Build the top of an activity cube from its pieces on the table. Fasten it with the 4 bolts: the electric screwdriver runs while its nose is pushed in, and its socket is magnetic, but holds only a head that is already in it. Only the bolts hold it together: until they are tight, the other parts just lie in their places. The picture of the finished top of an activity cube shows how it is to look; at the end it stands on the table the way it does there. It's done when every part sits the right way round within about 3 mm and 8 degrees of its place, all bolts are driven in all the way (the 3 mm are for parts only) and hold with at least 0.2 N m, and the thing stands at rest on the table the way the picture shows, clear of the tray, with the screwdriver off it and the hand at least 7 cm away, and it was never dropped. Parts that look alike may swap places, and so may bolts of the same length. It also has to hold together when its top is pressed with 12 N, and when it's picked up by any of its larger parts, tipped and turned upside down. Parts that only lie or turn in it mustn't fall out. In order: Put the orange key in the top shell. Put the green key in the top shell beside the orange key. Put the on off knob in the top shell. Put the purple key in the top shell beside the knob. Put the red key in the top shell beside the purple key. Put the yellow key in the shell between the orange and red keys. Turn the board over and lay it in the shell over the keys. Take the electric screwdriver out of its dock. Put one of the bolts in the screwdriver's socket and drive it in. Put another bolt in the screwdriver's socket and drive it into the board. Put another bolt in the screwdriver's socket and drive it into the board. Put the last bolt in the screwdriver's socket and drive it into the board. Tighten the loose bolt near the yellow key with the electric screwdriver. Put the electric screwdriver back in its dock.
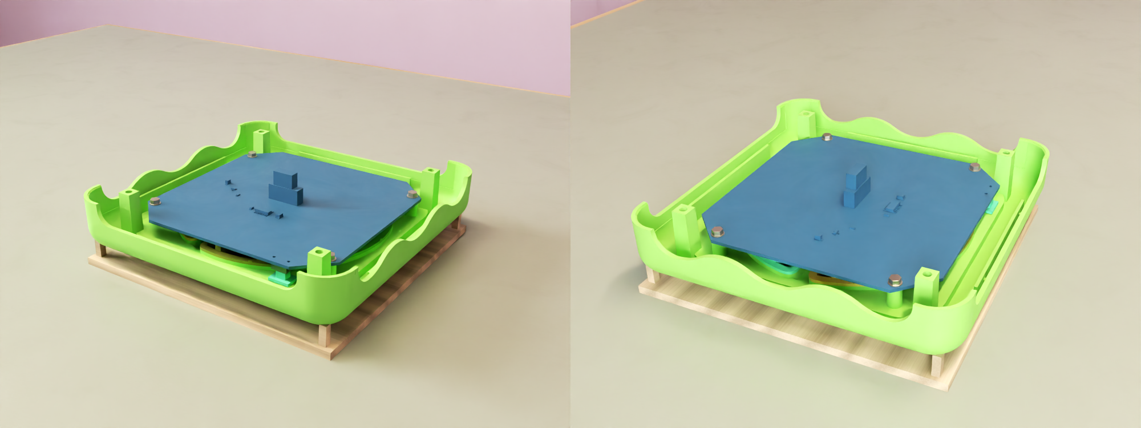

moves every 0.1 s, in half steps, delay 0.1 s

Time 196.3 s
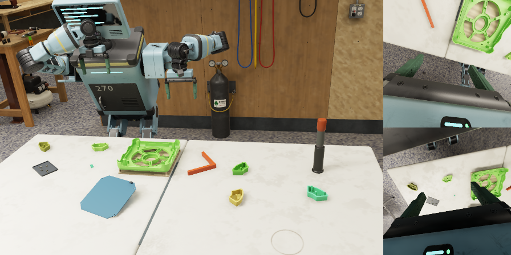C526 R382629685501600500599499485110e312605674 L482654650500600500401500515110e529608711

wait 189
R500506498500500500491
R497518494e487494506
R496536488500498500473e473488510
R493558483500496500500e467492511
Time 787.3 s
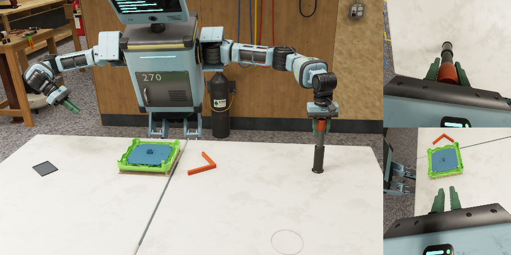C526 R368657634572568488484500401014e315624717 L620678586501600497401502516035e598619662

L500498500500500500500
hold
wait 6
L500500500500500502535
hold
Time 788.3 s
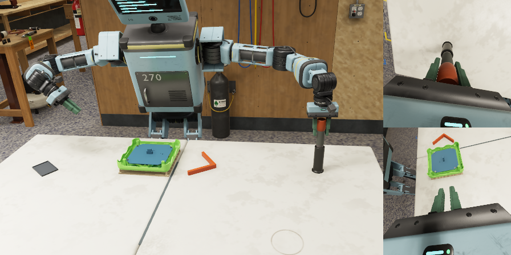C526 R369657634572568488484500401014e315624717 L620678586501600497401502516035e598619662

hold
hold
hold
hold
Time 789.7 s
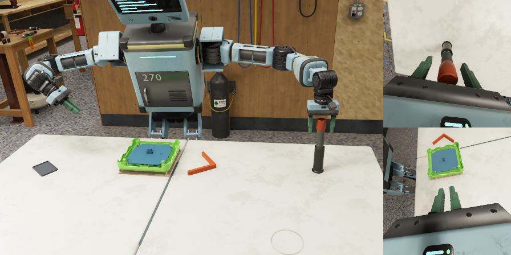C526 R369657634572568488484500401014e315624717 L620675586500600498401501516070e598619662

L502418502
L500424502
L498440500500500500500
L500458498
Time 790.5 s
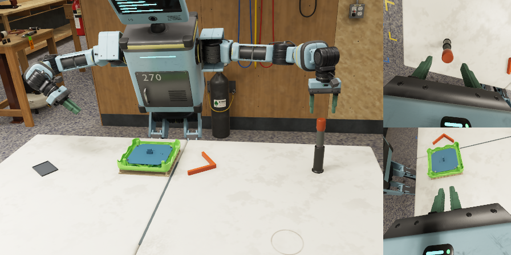C526 R368657634572568488484500401014e315624717 L620654587501600497401501516070e598614661

hold
hold
hold
hold
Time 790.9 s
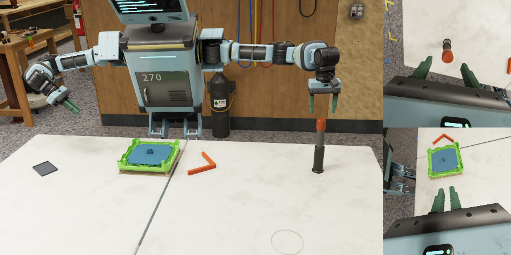C526 R368657634572568488484500401014e315624717 L620654587501600497401501516070e598614661

hold
hold
hold
hold
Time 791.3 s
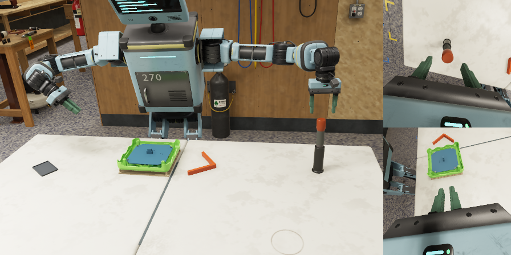C526 R368657634572568488484500401014e315624717 L620654587501600497401501516070e598614661

done
